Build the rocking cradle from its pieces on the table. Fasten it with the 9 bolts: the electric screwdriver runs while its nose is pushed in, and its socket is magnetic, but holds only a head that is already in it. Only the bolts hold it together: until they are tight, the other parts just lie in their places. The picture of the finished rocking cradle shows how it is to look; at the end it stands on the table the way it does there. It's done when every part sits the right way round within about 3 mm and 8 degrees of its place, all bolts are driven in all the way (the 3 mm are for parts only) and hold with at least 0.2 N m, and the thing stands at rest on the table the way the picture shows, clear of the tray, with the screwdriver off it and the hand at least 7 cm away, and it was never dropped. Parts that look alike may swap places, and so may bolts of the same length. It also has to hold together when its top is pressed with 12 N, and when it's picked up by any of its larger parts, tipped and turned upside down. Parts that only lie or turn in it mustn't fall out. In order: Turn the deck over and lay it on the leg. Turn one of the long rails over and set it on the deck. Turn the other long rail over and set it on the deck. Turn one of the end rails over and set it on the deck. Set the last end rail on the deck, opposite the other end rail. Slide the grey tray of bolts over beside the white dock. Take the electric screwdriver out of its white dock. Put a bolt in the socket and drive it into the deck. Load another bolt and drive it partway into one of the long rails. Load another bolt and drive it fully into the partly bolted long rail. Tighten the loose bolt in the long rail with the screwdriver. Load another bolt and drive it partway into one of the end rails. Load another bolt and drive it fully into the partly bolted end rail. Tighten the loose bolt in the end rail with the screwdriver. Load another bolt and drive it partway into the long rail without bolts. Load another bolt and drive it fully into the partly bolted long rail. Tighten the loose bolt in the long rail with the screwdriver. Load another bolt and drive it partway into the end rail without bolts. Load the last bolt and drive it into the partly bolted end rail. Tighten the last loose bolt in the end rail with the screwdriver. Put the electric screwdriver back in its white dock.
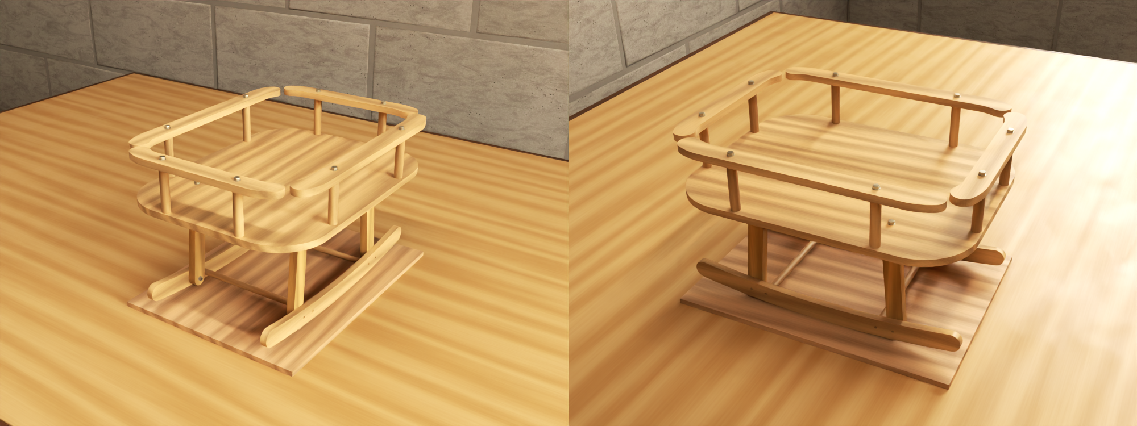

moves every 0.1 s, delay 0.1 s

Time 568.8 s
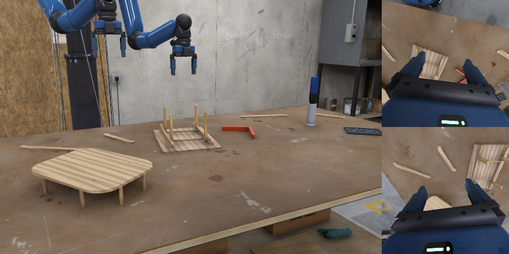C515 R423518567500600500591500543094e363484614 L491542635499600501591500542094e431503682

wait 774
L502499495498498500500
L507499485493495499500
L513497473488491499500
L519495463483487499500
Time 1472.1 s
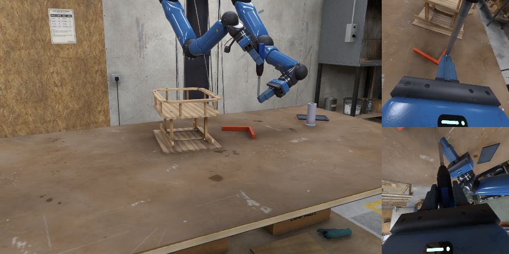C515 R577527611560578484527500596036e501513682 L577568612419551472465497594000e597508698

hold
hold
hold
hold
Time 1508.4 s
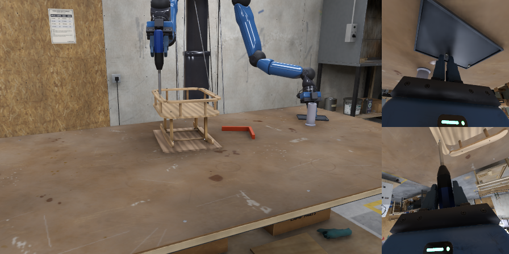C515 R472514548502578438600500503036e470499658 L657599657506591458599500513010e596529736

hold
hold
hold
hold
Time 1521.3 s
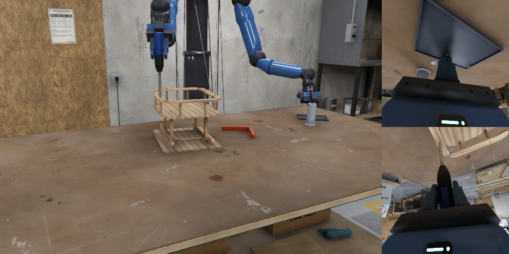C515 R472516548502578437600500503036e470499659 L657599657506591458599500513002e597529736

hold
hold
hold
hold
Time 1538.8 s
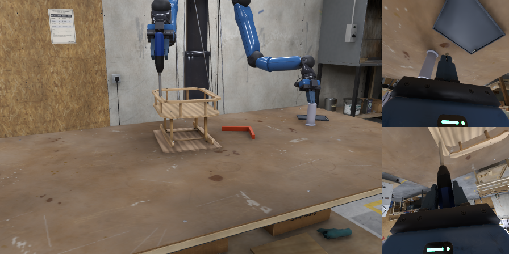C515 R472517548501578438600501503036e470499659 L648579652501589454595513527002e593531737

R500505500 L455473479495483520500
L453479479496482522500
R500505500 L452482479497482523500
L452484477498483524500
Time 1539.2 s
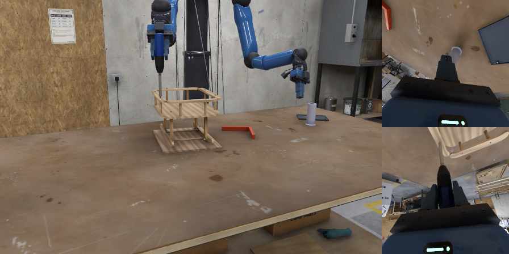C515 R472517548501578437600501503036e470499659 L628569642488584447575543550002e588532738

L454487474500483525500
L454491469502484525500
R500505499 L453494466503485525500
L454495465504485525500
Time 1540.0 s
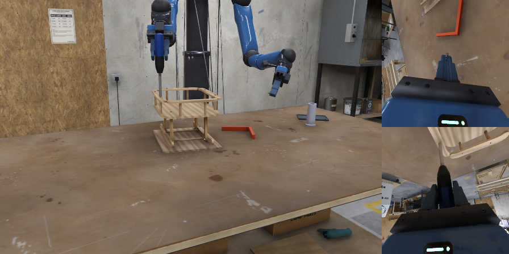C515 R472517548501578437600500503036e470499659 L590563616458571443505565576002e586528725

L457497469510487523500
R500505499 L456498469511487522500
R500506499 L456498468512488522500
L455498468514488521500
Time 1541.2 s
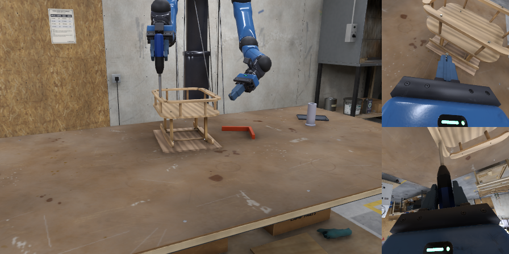C515 R472518547502578438600500503036e470499659 L542560586436556447436500577002e576510695

R500504500
L500500499
R500505500
hold
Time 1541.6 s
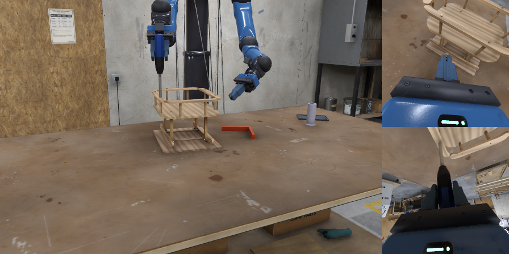C515 R472518548502578437600500503036e470500659 L542560586436556447436500577002e576510695

hold
R500505500
hold
hold
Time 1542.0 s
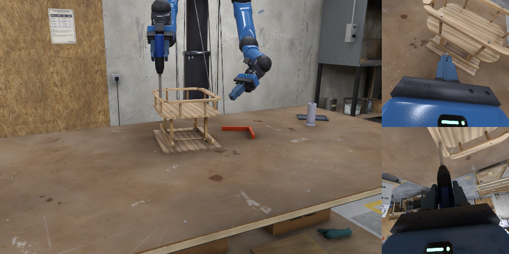C515 R472518548501578437600500503036e470500659 L542560586436556447436501577002e576510695

R500505499
hold
R500505499
hold
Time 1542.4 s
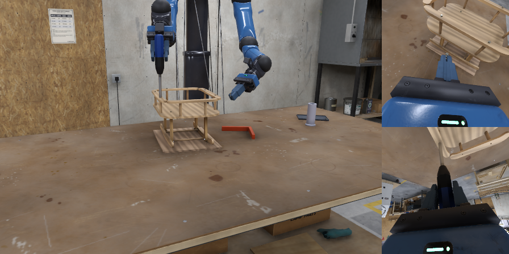C515 R472518548502578438600500503036e470500659 L542560586436556447436501577002e576510695

R499505500
hold
hold
hold
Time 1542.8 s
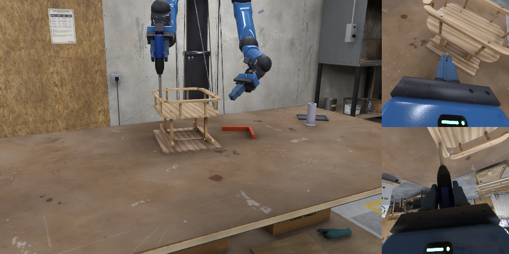C515 R472518548502578437600500504036e470500659 L542560586436556447436501577002e576510695

hold
hold
hold
hold
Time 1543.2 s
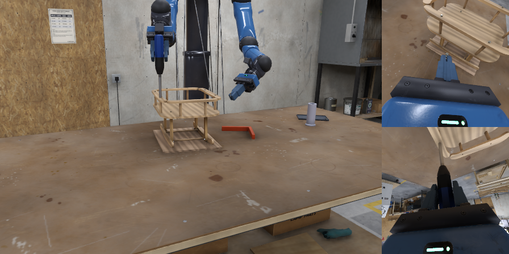C515 R472518548502578437600500503036e470500659 L542560586436556447436501577002e576510695

hold
hold
hold
R500502499501498500500
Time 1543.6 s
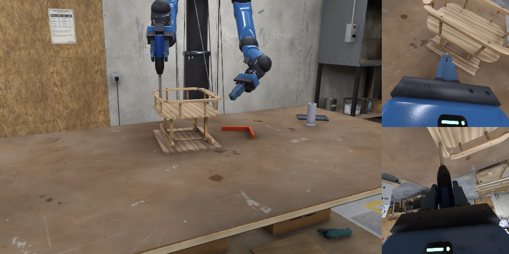C515 R472518548502578437600500503036e470500659 L542560586436556447436501577002e576510695

R500499500501494500500
R500498500
R500497501
R500496501
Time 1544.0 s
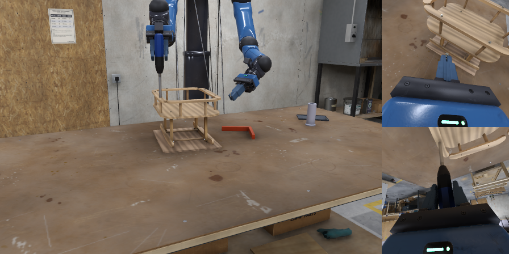C515 R472518547505578438600500508036e469499659 L542560586436556447436500577002e576510695

R500494501500499500500
R500492501
R500491501
R500493501
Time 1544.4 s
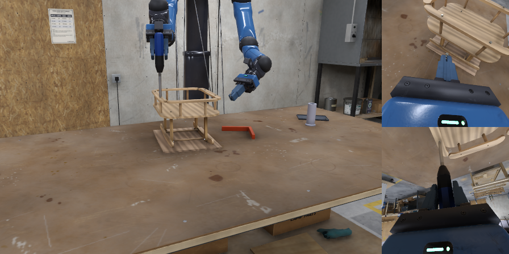C515 R472516547506579438600500509036e469498658 L542560585436556447436500577002e576510695

hold
hold
hold
hold
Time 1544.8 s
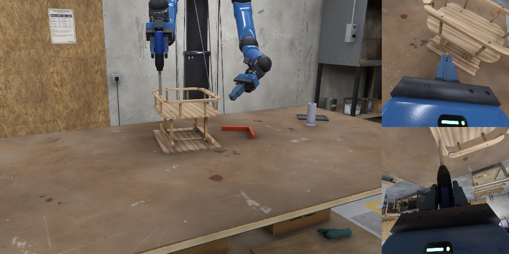C515 R472516547506579438600500509036e469498658 L542561586436556447436500577002e576510695

hold
R500498502
hold
hold
hold
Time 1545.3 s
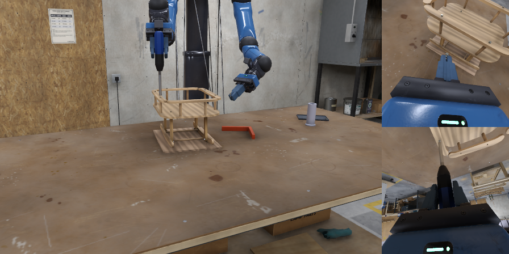C515 R472516547506578438600500509036e469498658 L542560586436556447436500577002e576510695

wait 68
R499497502
R498489508500501500500
R495482516500502500500
R491484531499503500500
R488490544499504500500
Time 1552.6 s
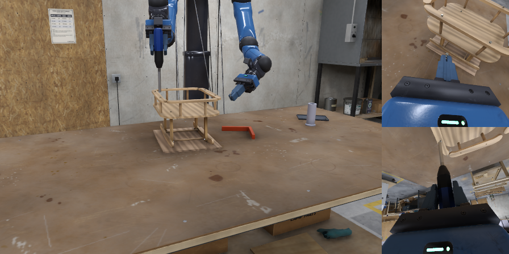C515 R471511552504578438600500507036e468503662 L542561585436556447436500577002e576510695

R487495550500504500500
R488498550500504500500
R490504545500504500500
R493509538500504500500
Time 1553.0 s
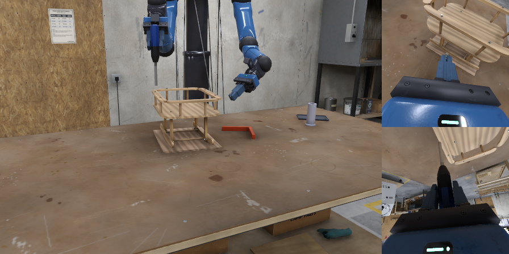C515 R465509573500578437600500501036e467515674 L542560586436556447437500577002e576510695

R496513524
R498514511
R499509504
R500502502
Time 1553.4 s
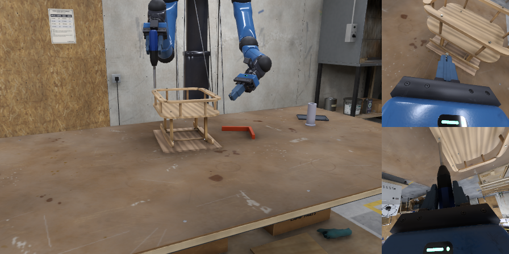C515 R463515582499578437600500498036e466520681 L542560586436556447436500577002e576510695

hold
R501498502500501500500
hold
R501499502
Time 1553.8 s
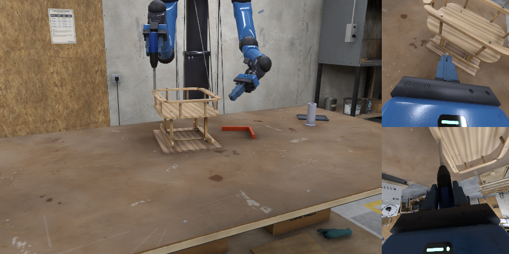C515 R463516582498578437600500497036e467520681 L542560586436556447436500577002e576510695

hold
hold
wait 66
R500499501
R500500501
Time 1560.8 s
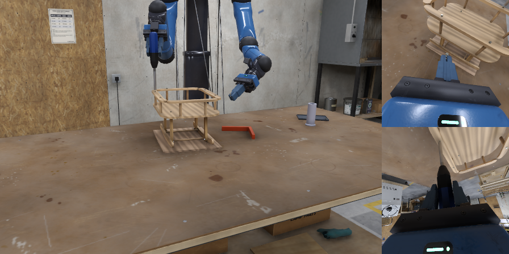C515 R463516582498578437600500497036e467520681 L542560586436556447436500577002e576510695

R500501501
R500501501
R500500501
R500501501
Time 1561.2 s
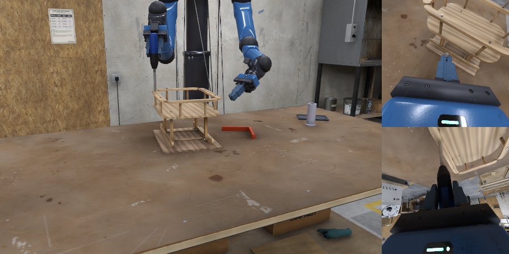C515 R463517582498578437600500497036e467521682 L542560586436556447436500577002e576510695

R500501501
R500502501
R500502501
R500503501
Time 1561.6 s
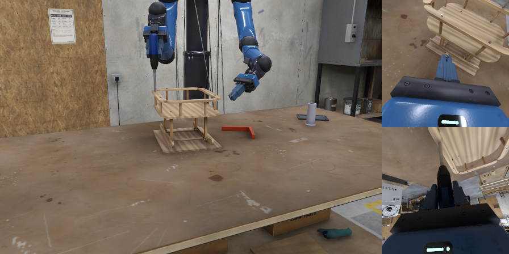C515 R463517582498578437600500497036e467521682 L542560586436556447436500577002e576510695

R500505500
R500505500
R500505501
hold
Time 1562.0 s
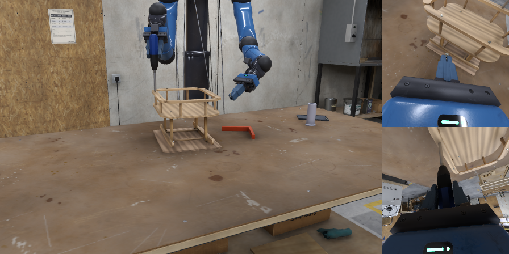C515 R463518583498577437600500497036e467521683 L542560586436556447436501577002e576510695

hold
R500505500
hold
hold
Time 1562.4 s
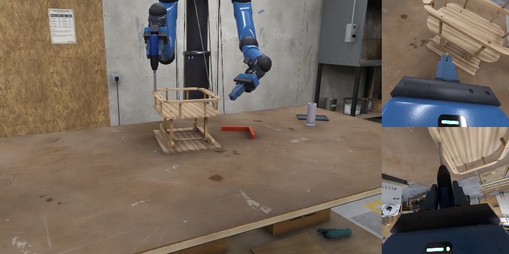C515 R463518583498577436600500497036e467522683 L542560586436556447436501577002e576510695

R500504500
hold
hold
hold
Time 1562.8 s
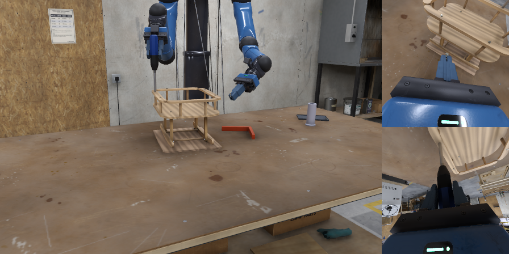C515 R463518583498577436600500497036e467522683 L542560586436556447436501577002e576510695

hold
R499504499
hold
hold
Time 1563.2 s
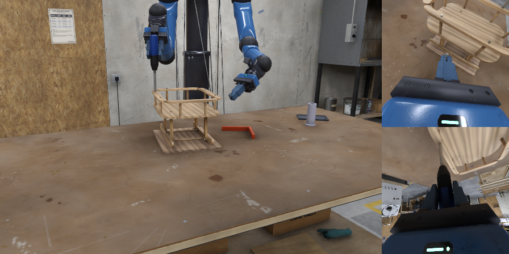C515 R463518583498577437600500497036e467521683 L542560586436556447436501577002e576510695

R500504500
hold
hold
hold
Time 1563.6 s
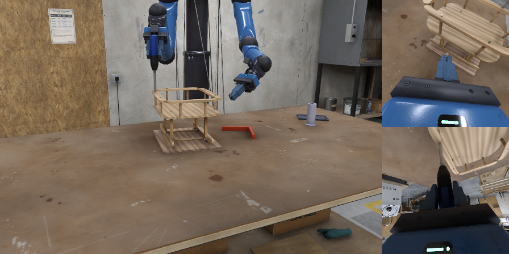C515 R463518582498577437600500497036e467521683 L542560586436556447436501577002e576510695

hold
hold
hold
R500503500501499500500
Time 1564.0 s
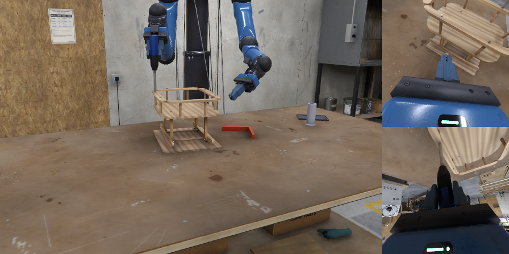C515 R463518583498577437600500497036e467521683 L542560586436556447436501577002e576510695

R499500500501496500500
R499497500501494500500
R500497500
R500496500
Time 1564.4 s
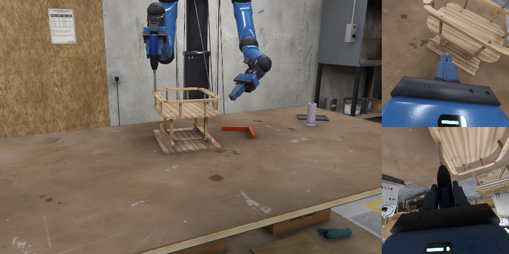C515 R463518582502578437600500503036e466521682 L542560586436556447436500577002e576510695

R500494501
R500493501
R501492501
R501494501
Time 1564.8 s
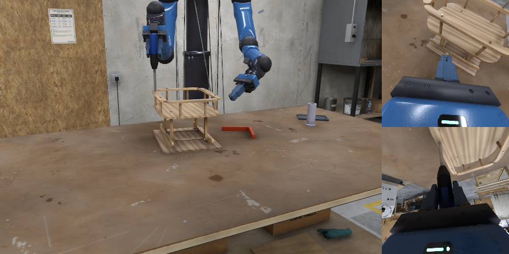C515 R463516582502578438600500503036e466520681 L542560586436556447436500577002e576510695

hold
hold
hold
hold
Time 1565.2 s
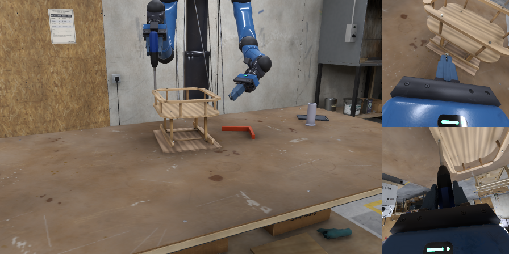C515 R463515582502578438600500503036e466520681 L542560586436556447436500577002e576510695

hold
hold
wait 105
R502497501500499500500 L500499501500501500500
R508491500500496500500 L500499500500503500500
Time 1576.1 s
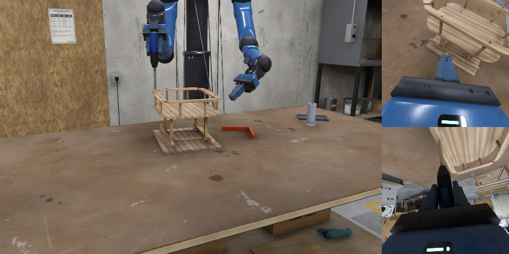C515 R464515582502578438600500504036e466520681 L542560586436556448437500578002e576510695

R516486497501492501500 L499497500500505500500
R530487493502486501500 L499494500501505500500
R543491490502480501500 L500492501
R549493490502477501500 L500494501
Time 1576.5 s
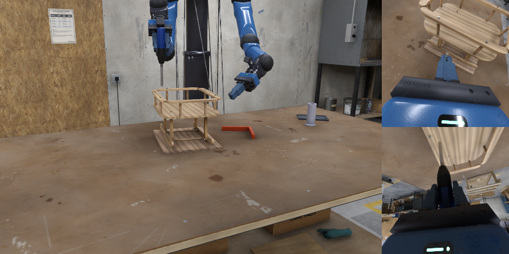C515 R474511580511580441598501520036e467517676 L542559585433556452441500581002e577506692

R551493492502476500500 L500497502
R552492495501476500500 L500497501
R552492498500476500500
R551491501500476499500 L500498500
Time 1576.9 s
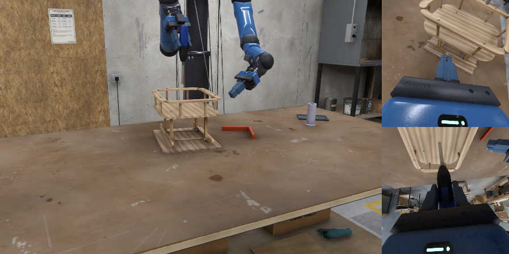C515 R500509576533581452581501558036e474509668 L542558586433556452442500581002e577507693

R551491504500476499500
R552492506499476499500
R553493508499476498500
R552494511499476498500
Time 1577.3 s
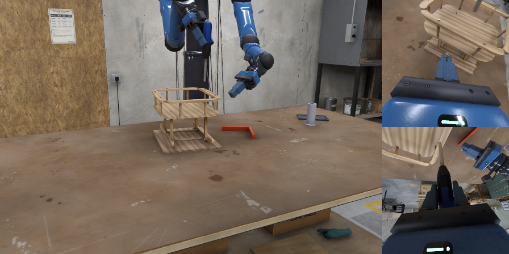C515 R523506578550581468555500584036e481503663 L542557585433556452442500581002e577507692

R549498514498477497500
R540506514498481497500 L499499501
R529512511499487498500
R515515506500493499500
